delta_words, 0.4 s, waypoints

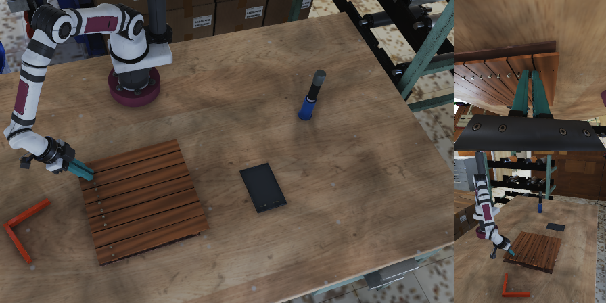R -301 1155 617, 51 86 5, -10 0 100, 6. Camera 1210, 7 85 52, 100 -8 0

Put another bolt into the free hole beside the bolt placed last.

R down 2 tipaway 0 open 14
